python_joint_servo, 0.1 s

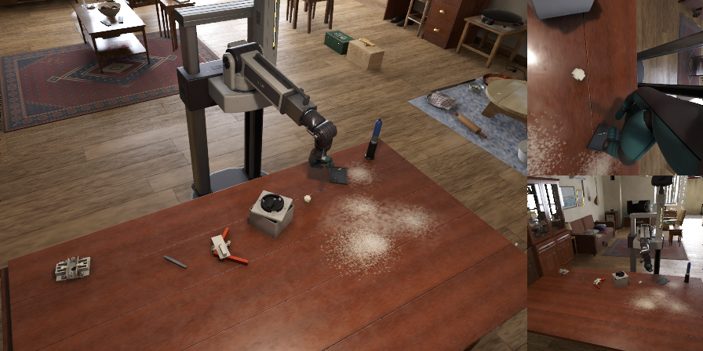R joints -7 82 77 15 -96 143, 570 128 883, 23 59 -77, -73 -42 -54, 2, tips 18 32 104, 18 63 105, 7 36 87, -9 31 78, -18 32 69. Torso joints 678. Base. Camera 1517 -726 1919, -65 38 -66, 48 88 3
arm.servo_j([-0.119, 1.436, 0.077, 0.254, -1.677, 2.498])
arm.gripper.move(0.002)
arm.move_thumb(0.018, 0.032, 0.104)
arm.move_index(0.018, 0.063, 0.105)
arm.move_middle(0.007, 0.036, 0.087)
arm.move_ring(-0.009, 0.031, 0.078)
arm.move_little(-0.018, 0.032, 0.069)
torso.move(0.678)
base.move(0.000, 0.000, 0.000)

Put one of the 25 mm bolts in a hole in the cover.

arm.servo_j([-0.202, 1.427, 0.075, 0.126, -1.658, 2.480])
arm.gripper.move(0.003)
arm.move_index(0.018, 0.064, 0.105)
arm.move_middle(0.006, 0.036, 0.087)
arm.move_little(-0.018, 0.033, 0.070)
